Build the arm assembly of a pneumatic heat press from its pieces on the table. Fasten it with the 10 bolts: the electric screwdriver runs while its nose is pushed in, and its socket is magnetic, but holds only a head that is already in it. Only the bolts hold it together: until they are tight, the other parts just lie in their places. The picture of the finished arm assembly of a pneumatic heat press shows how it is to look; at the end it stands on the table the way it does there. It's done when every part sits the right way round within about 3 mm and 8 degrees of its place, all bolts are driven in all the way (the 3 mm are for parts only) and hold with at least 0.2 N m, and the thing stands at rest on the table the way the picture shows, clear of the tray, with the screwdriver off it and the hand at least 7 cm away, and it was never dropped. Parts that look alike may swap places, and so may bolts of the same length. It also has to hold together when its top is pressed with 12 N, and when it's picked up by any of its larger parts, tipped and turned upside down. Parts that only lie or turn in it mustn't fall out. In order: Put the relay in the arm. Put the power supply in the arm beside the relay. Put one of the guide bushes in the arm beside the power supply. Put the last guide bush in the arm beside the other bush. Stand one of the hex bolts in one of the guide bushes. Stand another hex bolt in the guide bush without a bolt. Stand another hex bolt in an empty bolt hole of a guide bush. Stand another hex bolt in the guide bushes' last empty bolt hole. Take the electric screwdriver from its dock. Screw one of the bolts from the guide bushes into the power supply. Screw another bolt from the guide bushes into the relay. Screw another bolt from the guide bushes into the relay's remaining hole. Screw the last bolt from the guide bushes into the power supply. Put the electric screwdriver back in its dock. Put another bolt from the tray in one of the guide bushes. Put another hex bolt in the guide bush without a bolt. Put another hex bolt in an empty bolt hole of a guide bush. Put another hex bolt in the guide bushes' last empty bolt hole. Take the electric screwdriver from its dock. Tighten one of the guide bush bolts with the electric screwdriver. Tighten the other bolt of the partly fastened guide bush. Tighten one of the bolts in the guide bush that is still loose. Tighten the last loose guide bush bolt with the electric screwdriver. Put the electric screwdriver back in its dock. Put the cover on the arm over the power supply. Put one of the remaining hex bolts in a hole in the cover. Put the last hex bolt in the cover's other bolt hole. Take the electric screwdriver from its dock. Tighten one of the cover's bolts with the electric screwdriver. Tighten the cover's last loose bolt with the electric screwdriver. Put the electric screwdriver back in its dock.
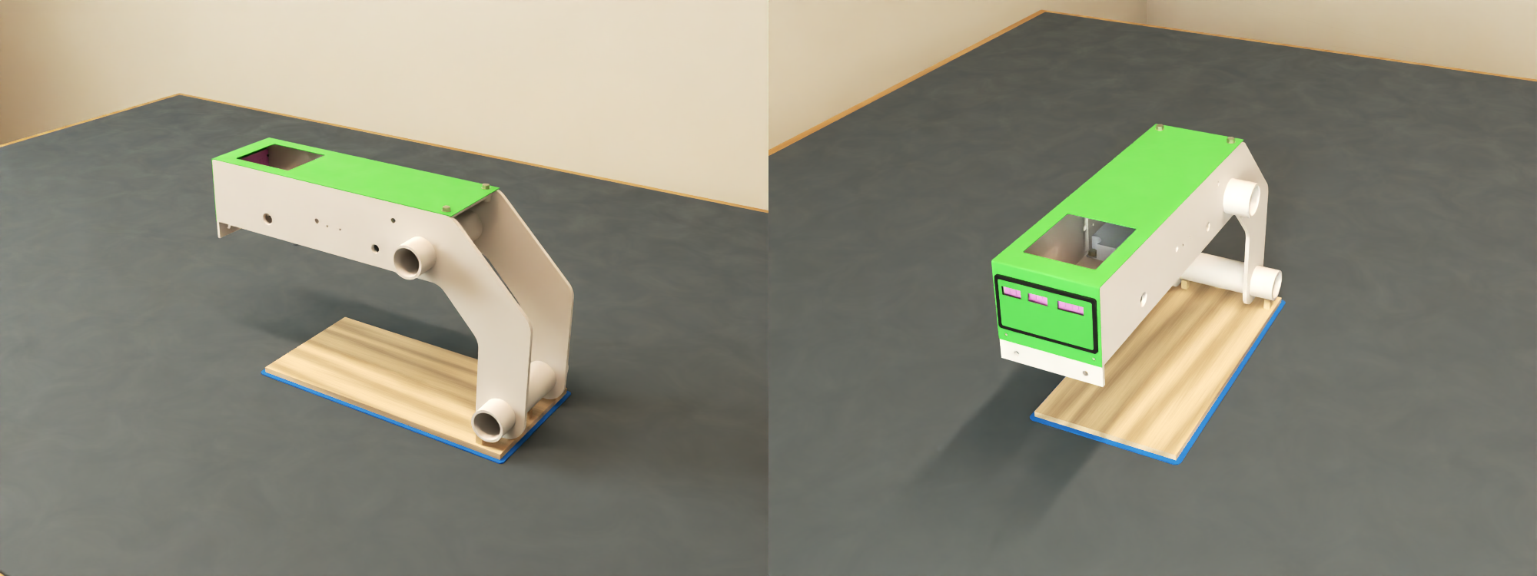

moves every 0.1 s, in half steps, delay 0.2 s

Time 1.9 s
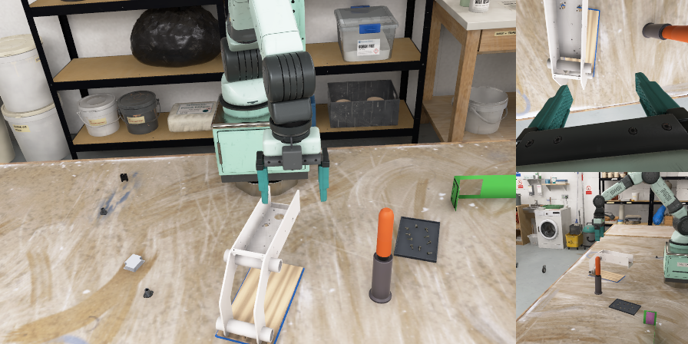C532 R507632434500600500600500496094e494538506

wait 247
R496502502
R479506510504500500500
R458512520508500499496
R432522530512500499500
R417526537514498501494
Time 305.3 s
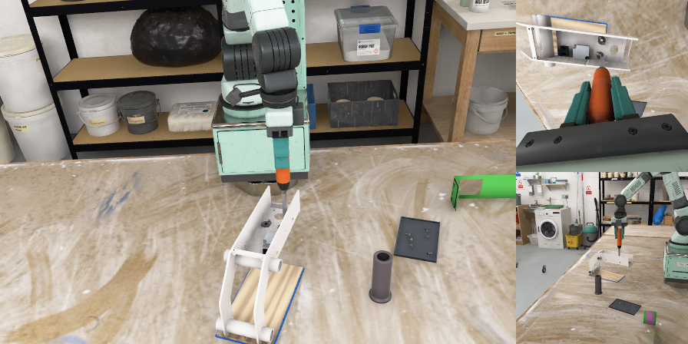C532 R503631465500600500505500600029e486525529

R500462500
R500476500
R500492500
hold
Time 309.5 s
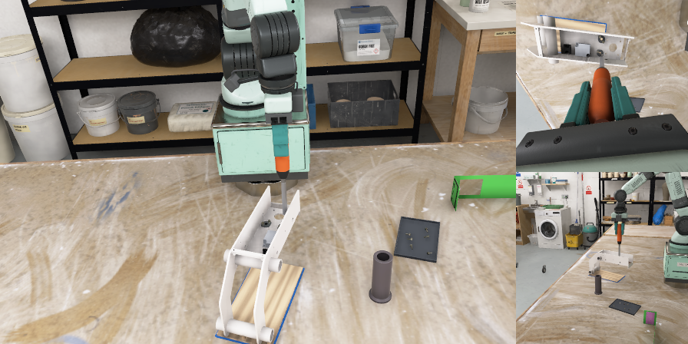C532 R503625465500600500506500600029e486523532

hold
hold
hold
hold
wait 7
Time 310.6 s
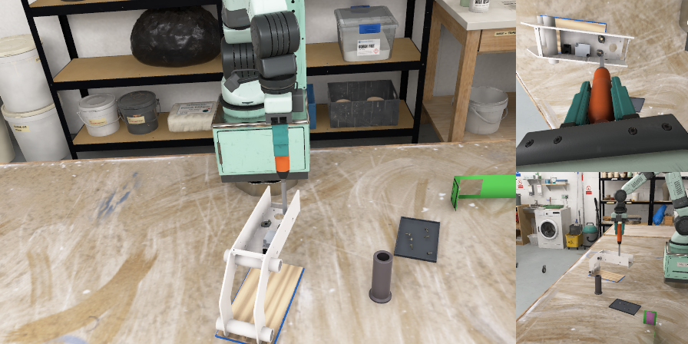C532 R503625465500600500506500600029e486523532

hold
hold
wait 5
R497500490
R489502469
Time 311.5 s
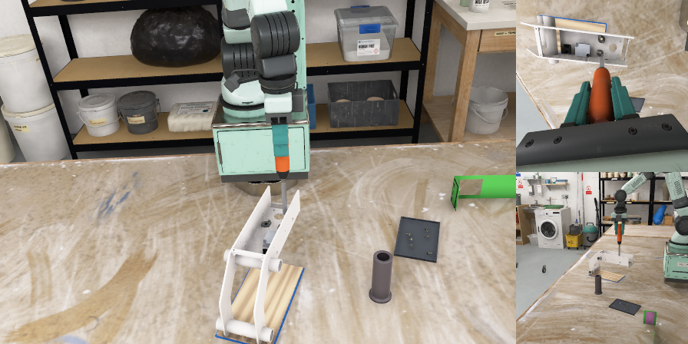C532 R503625465500600500506500600029e486523532

R486508457
R486514459
R489514471500500498500
R495514484
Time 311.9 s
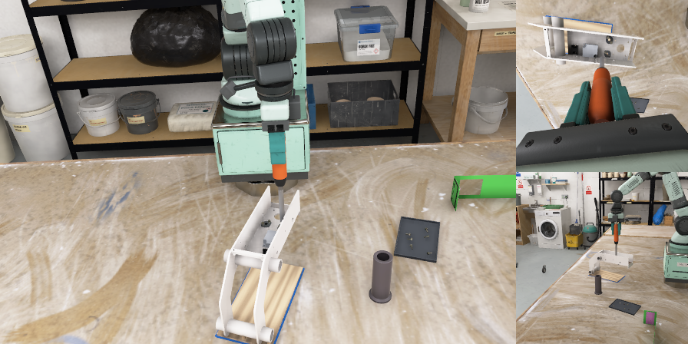C532 R500627458500600501505499600029e485526525

R499512494
hold
R500502500
hold
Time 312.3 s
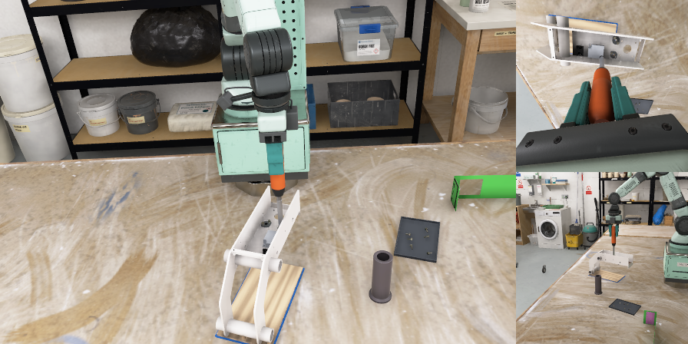C532 R500629455501600501505499600029e484527523

hold
hold
hold
hold
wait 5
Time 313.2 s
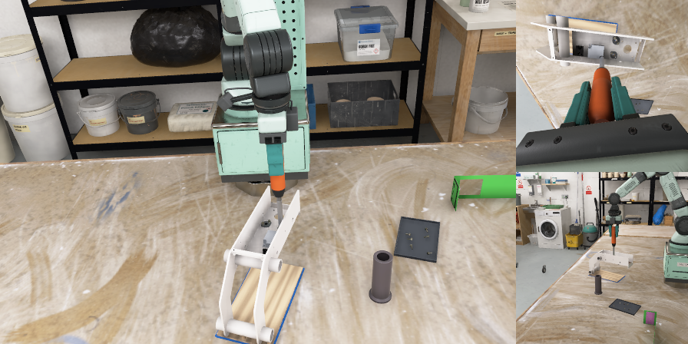C532 R500630455501600501505499600029e484527523

hold
R500500500
R500504498
R500504498
R500504500
R500504500
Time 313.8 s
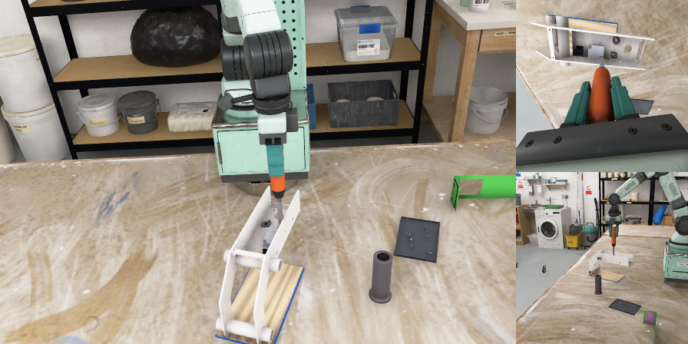C532 R500630455501600501505499600029e484528522

R500504500
R500504500
hold
R500504500
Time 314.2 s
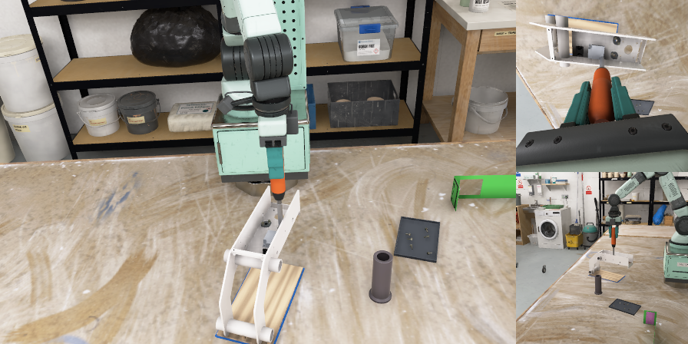C532 R500632455501600500505499600029e484528521

R500504500
R500504500
R500498500
hold
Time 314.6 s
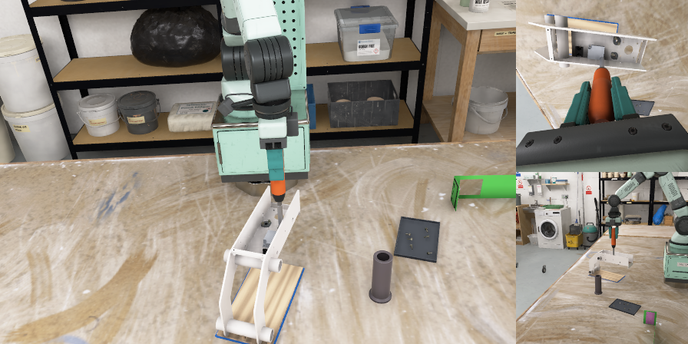C532 R500632455501600501505499600029e484528521

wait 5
R500504500
R500510500
R500514500
hold
hold
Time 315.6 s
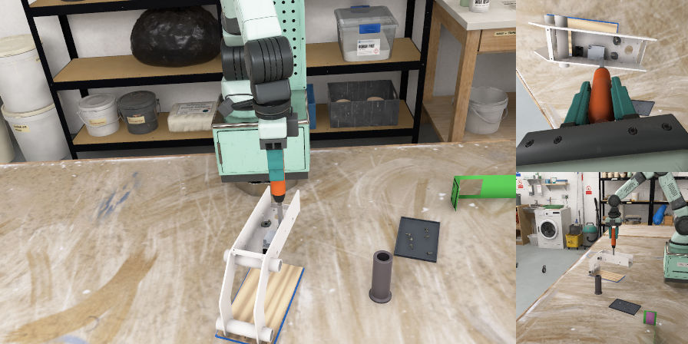C532 R500633455501600501505499600029e484528520

R500508502
R500510502
hold
R500508500
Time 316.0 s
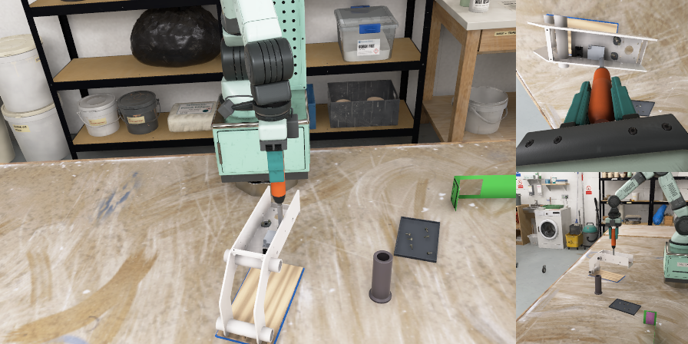C532 R500633455501600501505499600029e485528521

hold
hold
hold
hold
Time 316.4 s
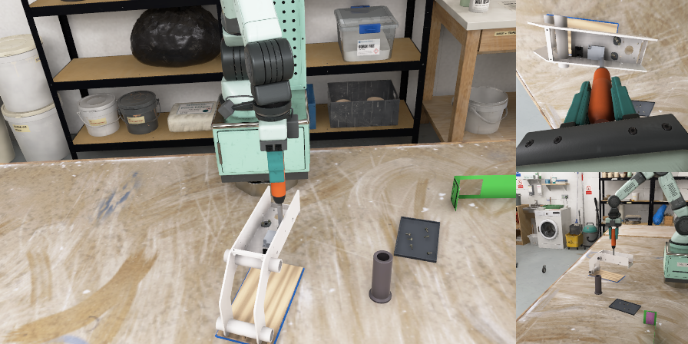C532 R500633455501600501505499600029e485528520

hold
hold
hold
R500510500
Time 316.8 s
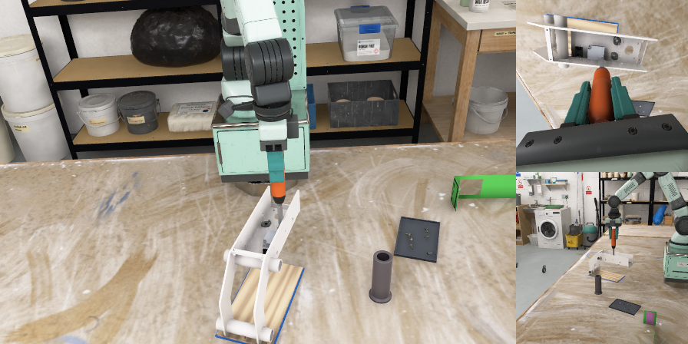C532 R500633455501600501505499600029e485528520

hold
hold
R500506502
hold
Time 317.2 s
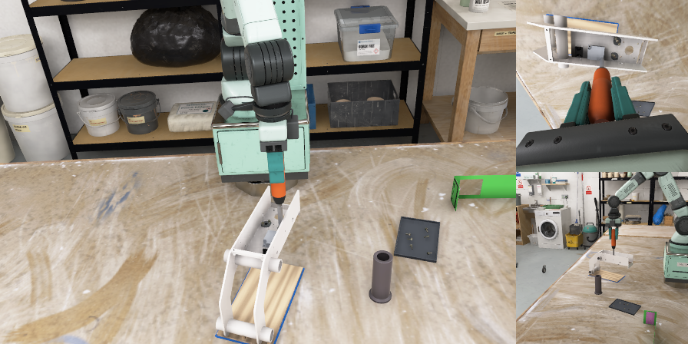C532 R500634455501600501505499600029e485529520

R500508500
hold
hold
R500508502
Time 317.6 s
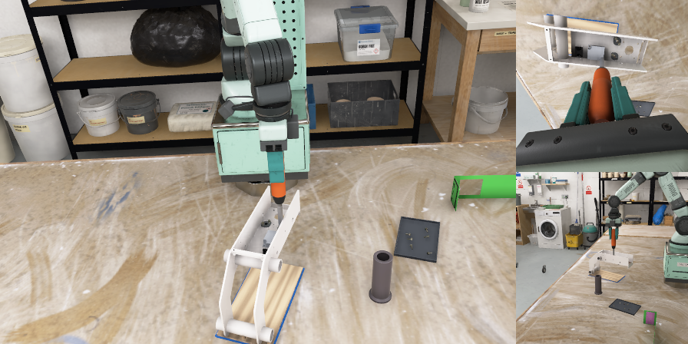C532 R500634455501600501505499600029e485529520

hold
R500508500
R500508500
hold
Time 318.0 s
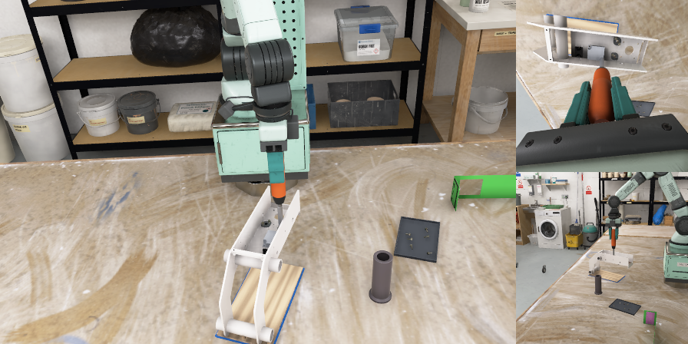C532 R500634455501600501505499600029e485528520

hold
hold
R500510500
R500508500
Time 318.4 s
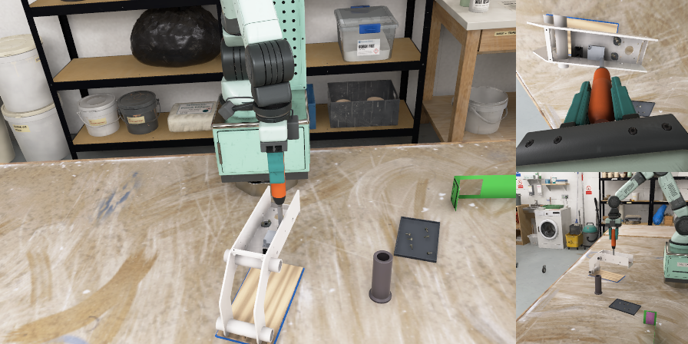C532 R500634455501600501504499600029e485529520

hold
Re486502495
hold
hold
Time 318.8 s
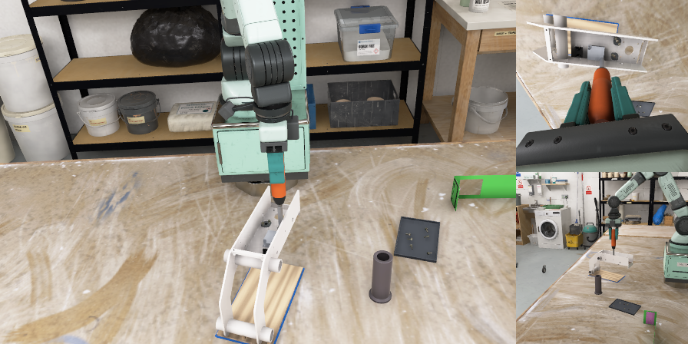C532 R500634455501600501505499600029e484529520

hold
hold
hold
hold
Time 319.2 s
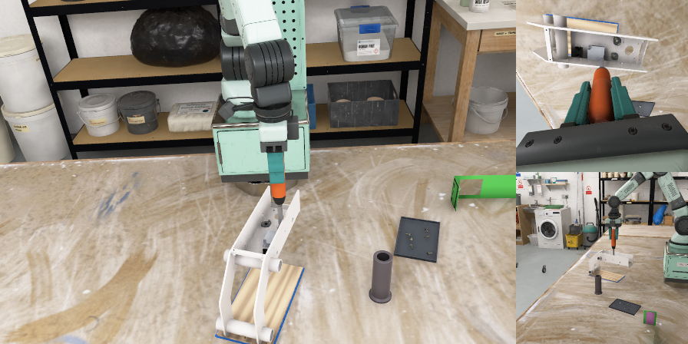C532 R500634455501600501505499600029e483529520

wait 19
R500502500
R500486500
R500472502500502500500
R500462504500510500500
R499466506500518500500
R499482510500526500500
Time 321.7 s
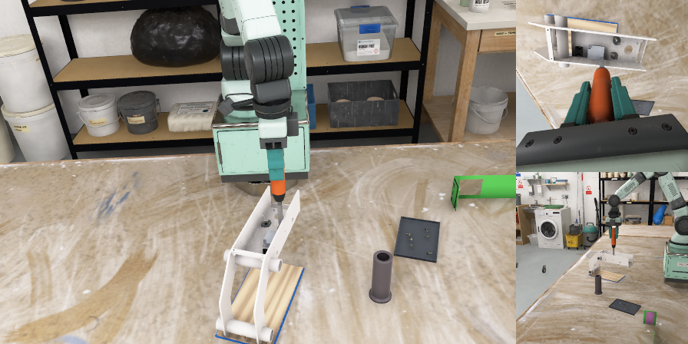C532 R500630455501600501507499600029e483527523

R499492514500532500500
R497498514500534500500
R497498514500534500500
R497498514500534502500
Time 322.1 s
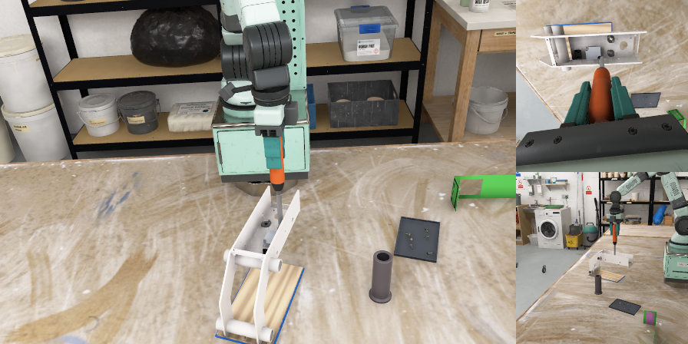C532 R500627458501600500527499596029e484526526

R497498514500536502500
R499500516500536500500
R499500514500534500500
R499502512500530500500
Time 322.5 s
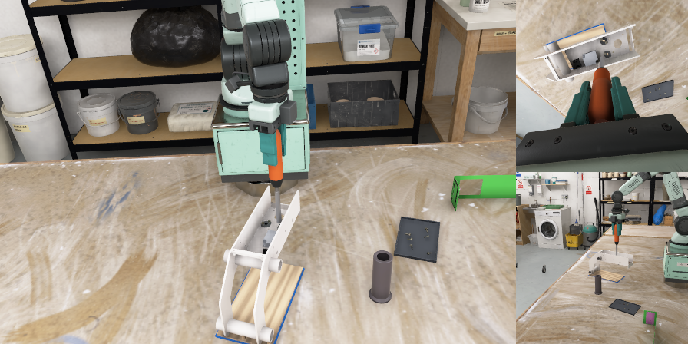C532 R499627461500600500551500586029e485524529

R497508510500524500500
R498510504500514500500
R500510502
R500508500
